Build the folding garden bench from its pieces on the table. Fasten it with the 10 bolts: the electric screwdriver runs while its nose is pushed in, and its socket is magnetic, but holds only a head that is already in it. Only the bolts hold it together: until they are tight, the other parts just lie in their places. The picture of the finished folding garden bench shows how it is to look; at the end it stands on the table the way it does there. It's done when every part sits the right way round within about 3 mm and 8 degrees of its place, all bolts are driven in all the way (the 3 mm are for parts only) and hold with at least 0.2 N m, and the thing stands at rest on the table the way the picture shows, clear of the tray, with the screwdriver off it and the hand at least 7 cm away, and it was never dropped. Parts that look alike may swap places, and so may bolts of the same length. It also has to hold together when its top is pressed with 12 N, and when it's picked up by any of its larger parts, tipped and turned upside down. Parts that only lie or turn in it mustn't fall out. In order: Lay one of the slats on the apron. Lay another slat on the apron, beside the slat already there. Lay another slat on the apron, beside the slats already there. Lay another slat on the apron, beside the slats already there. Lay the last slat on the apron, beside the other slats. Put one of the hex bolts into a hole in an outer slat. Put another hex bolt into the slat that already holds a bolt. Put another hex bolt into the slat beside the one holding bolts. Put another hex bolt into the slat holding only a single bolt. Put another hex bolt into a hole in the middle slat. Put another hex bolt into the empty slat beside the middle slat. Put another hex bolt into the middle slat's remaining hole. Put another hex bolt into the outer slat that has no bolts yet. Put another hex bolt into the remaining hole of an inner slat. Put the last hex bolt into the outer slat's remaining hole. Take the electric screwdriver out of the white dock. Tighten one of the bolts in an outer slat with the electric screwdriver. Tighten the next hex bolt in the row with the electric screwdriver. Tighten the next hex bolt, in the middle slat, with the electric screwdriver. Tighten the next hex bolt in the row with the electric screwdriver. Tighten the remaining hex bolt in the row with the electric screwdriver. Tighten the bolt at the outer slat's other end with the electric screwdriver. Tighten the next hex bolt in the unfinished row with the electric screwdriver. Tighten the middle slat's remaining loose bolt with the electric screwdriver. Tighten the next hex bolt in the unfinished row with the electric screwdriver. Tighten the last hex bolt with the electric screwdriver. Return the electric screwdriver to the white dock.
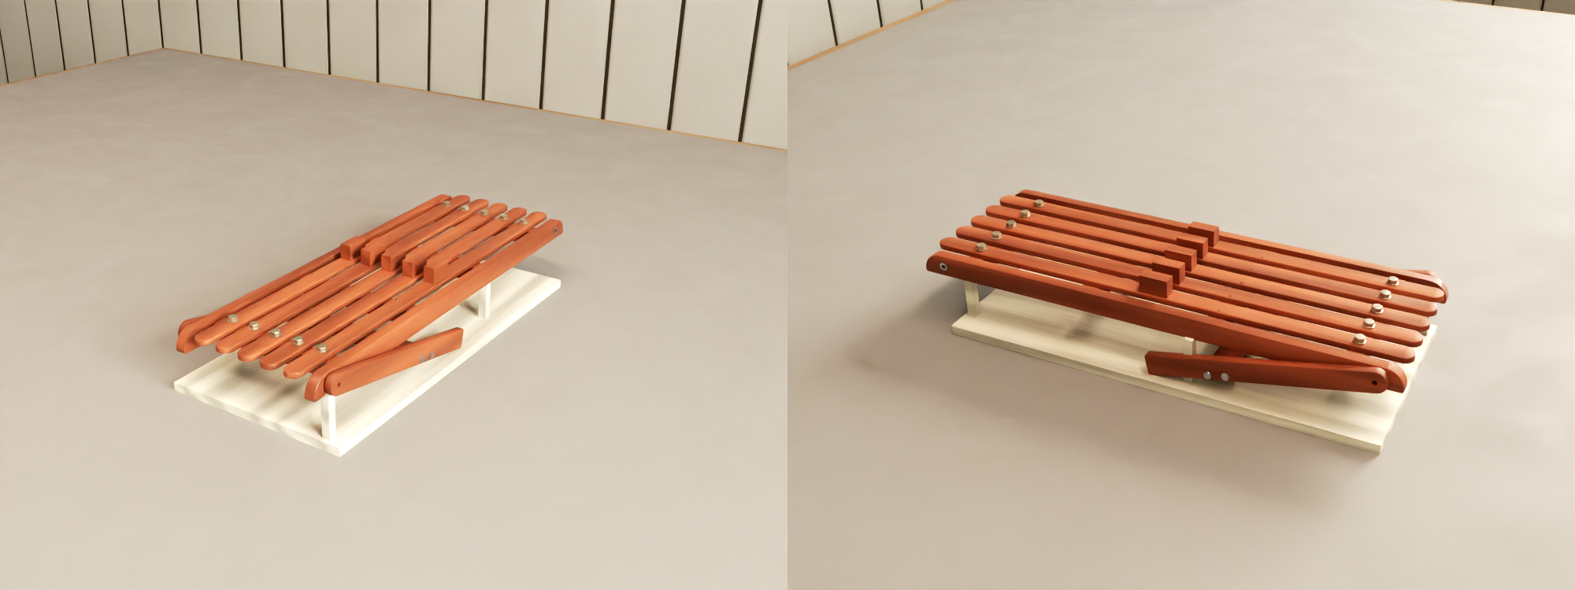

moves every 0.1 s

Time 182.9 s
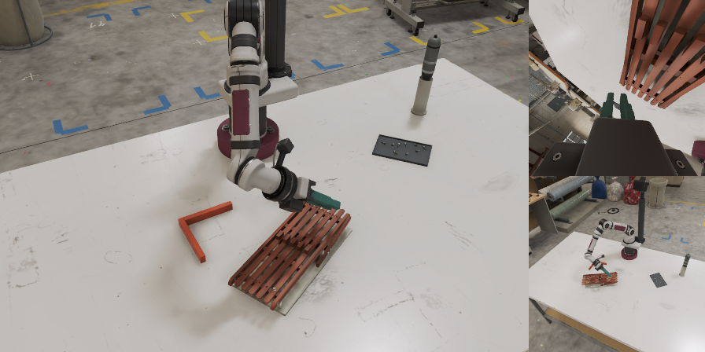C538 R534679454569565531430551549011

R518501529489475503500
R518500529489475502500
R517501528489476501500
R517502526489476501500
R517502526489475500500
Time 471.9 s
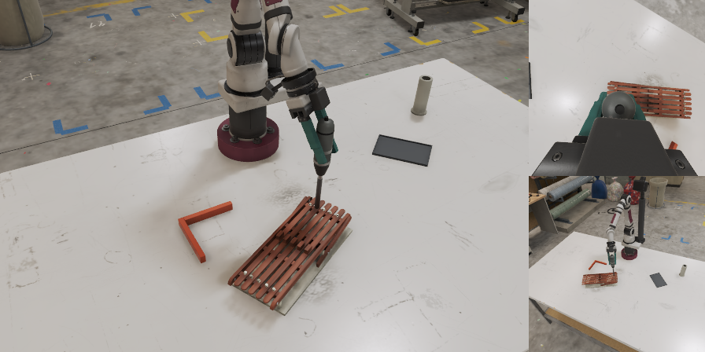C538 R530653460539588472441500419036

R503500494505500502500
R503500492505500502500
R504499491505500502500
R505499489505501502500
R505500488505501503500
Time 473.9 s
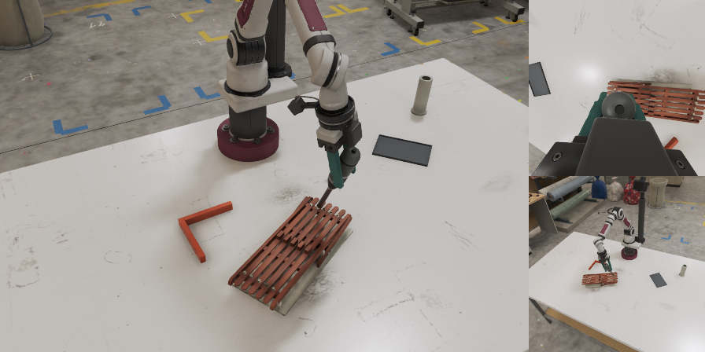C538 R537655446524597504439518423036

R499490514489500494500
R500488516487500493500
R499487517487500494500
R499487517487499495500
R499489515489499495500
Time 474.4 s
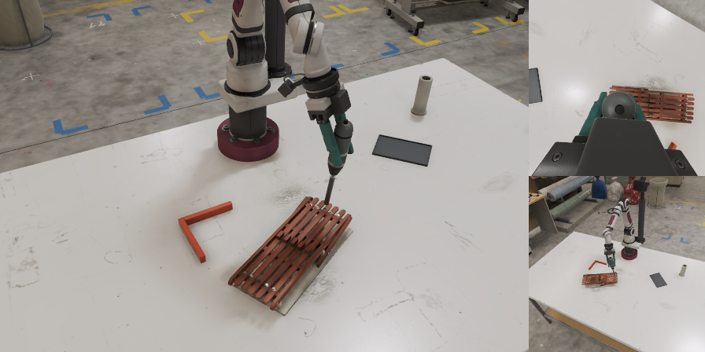C538 R536649455535591480441505419036

R498492512491500495500
R499494509493500496500
R500494507494500497500
R500496505
hold
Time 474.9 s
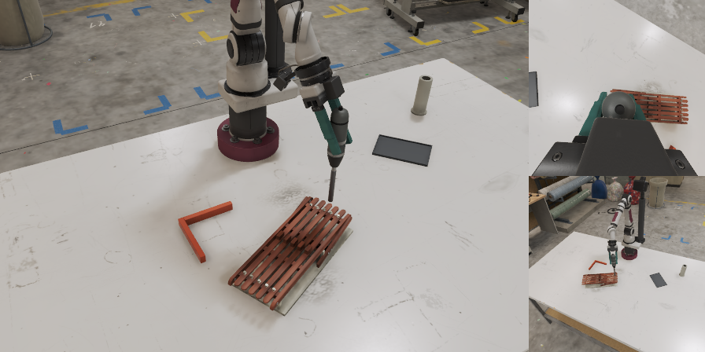C538 R536646459540587470441499419036

hold
hold
hold
hold
hold
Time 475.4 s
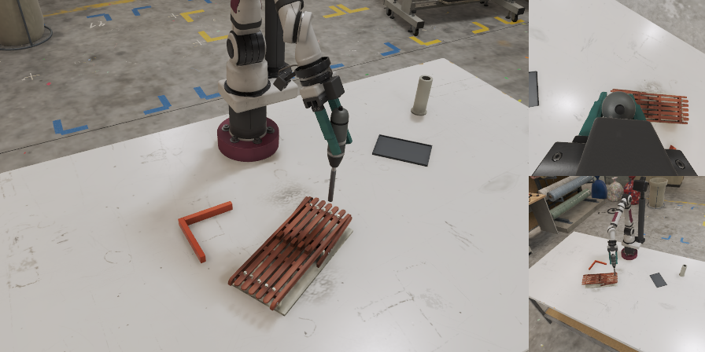C538 R536646459540587470441500419036

hold
hold
hold
hold
hold
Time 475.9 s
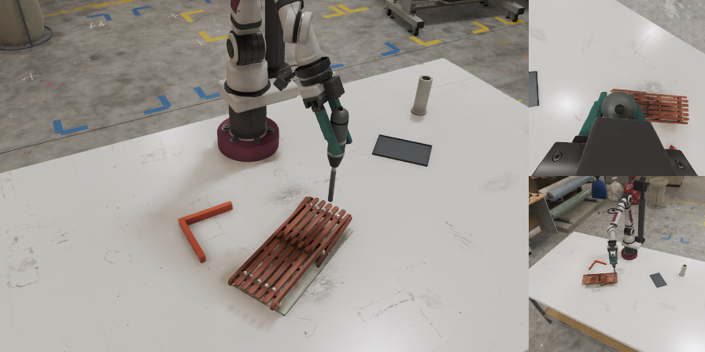C538 R536646459540587470441500419036

hold
hold
hold
hold
hold
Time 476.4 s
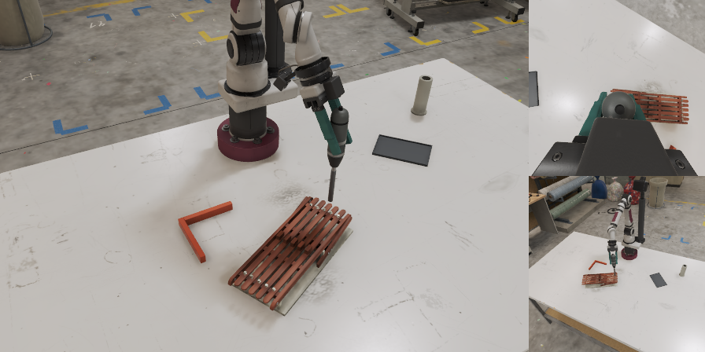C538 R536646459540587470441500419036

hold
hold
hold
hold
hold
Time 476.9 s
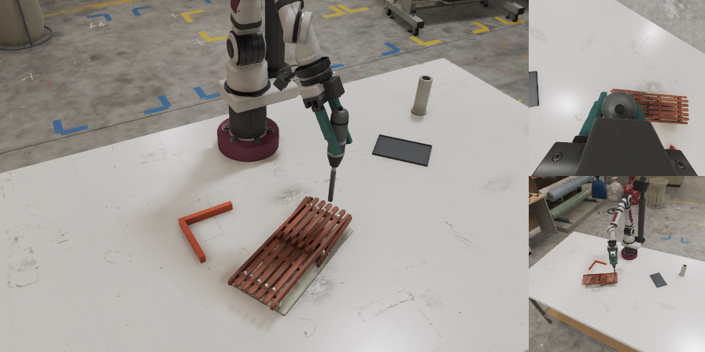C538 R536646459540587470441500419036

hold
hold
hold
hold
hold
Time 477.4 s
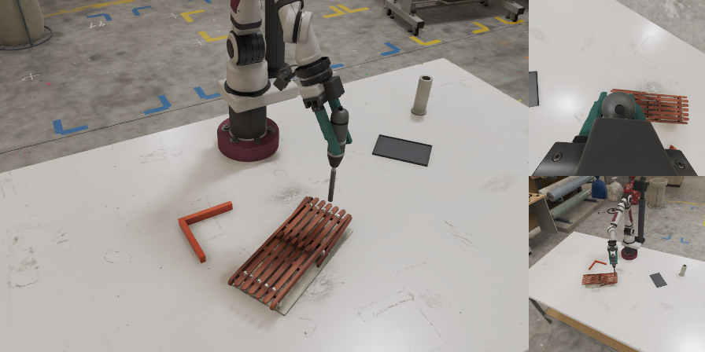C538 R536646459540587470441500419036

hold
hold
hold
hold
hold
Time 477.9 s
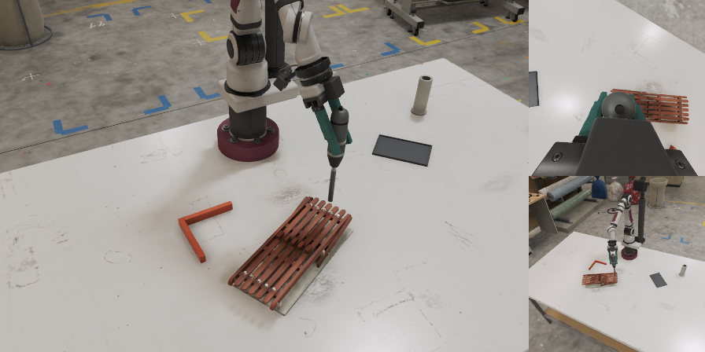C538 R536646459540587470441500419036

R498500499
R496502499
R495503499
R496502499
R496502498
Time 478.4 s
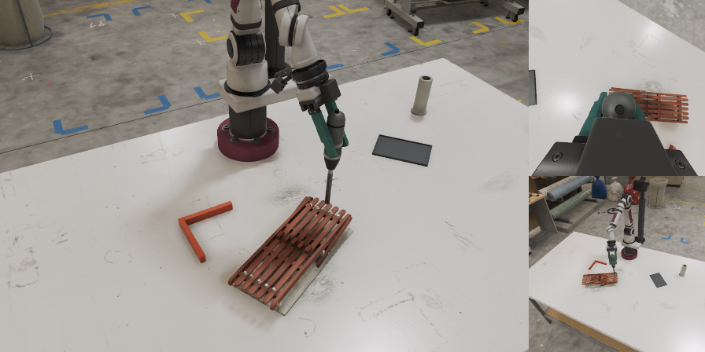C538 R534648458540587471441500419036

R496503499
R496504499
R498504499
R499504500
R499504500
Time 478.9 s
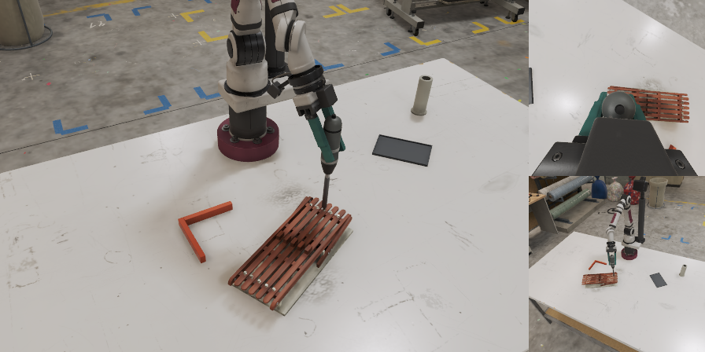C538 R533650458540587470441500419036

R500503500
R500502500
hold
R500500500
R500501500
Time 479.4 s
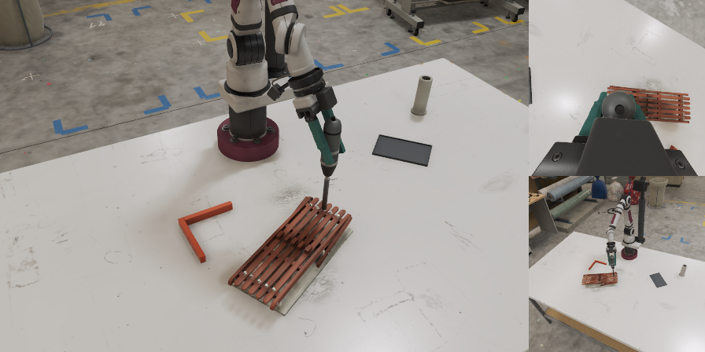C538 R533651458540587470441500419036

R500502501
hold
R500502500
R500503500
hold
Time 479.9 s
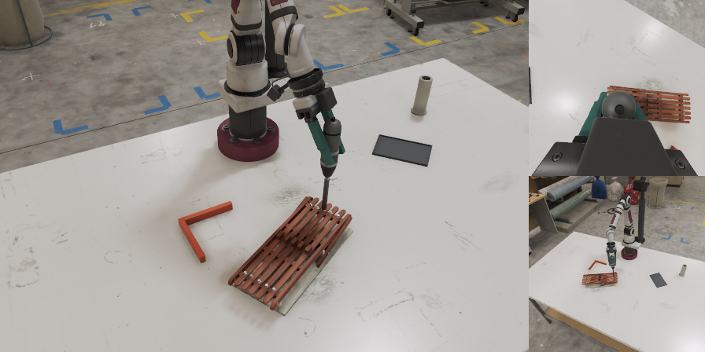C538 R533652458540587470441500419036

hold
R500503500
hold
hold
hold
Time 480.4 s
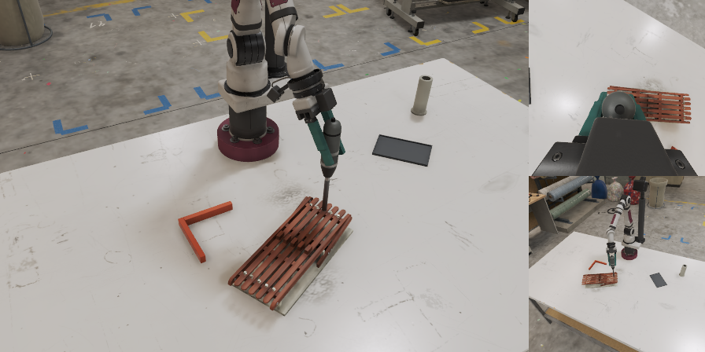C538 R533652458540587470441499419036

R500502500
hold
hold
R499503500
hold
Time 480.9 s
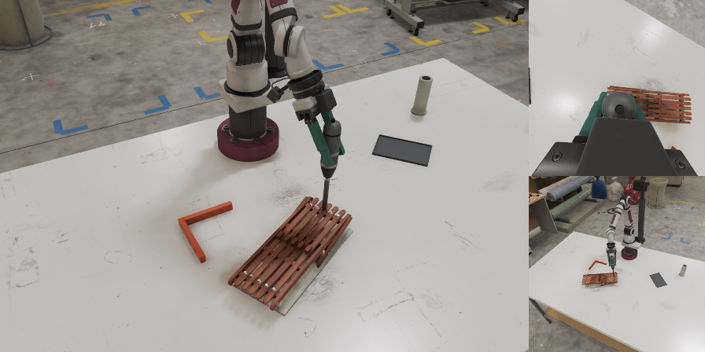C538 R533652458540587470441500419036

hold
hold
R500503501
hold
hold
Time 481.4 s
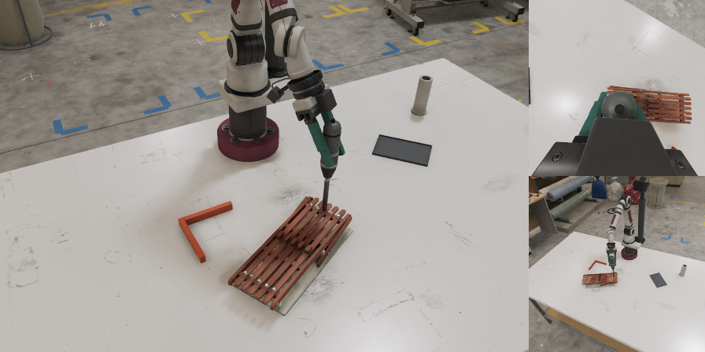C538 R533653458540587470441499419036

hold
hold
hold
hold
R500503500
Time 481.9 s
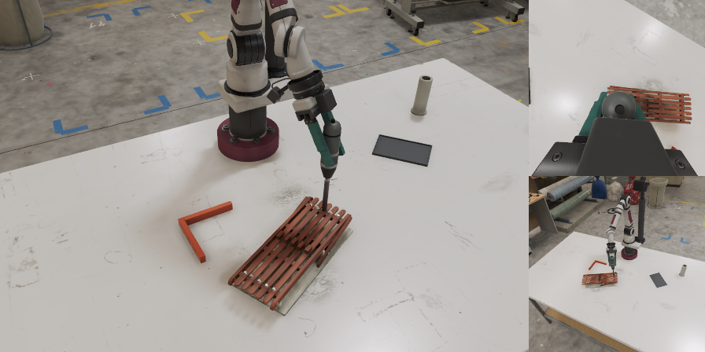C538 R533653458540587470441499419036

hold
hold
hold
hold
hold
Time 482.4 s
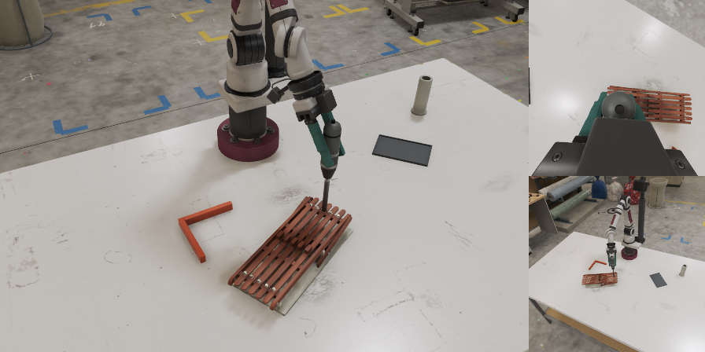C538 R533653458540587470441499419036

R499503501
hold
hold
R500503500
hold
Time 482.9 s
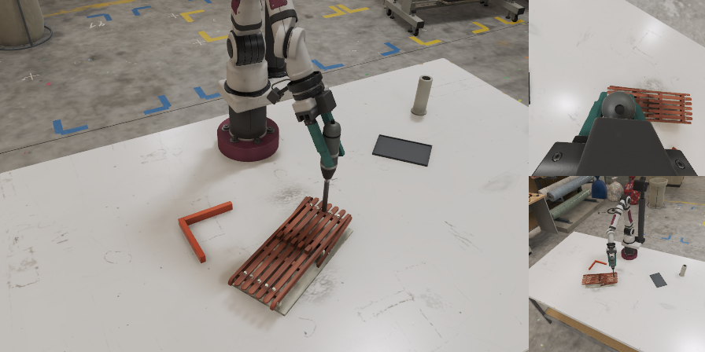C538 R533653458540587470441499419036

hold
hold
hold
R500503500
R500503500
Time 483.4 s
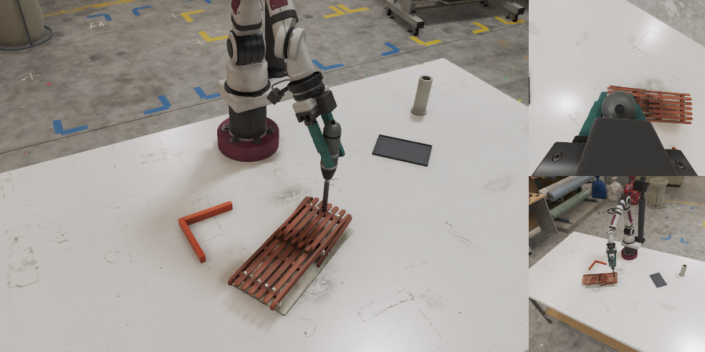C538 R533653458540587470441499419036

hold
hold
hold
hold
hold
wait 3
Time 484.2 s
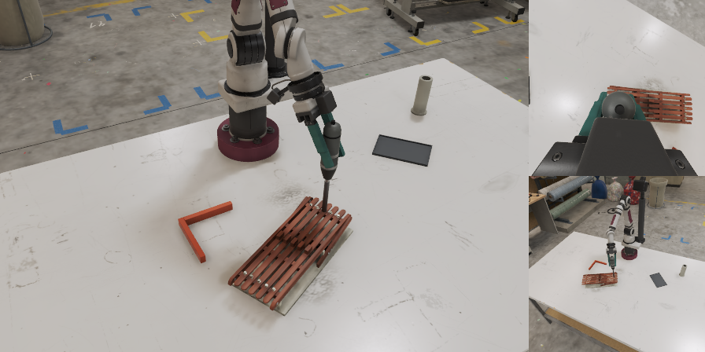C538 R533653458540587470441500419036

R500501500500500501500
R501499500
R501498501
R500498500
R501498498502500501500
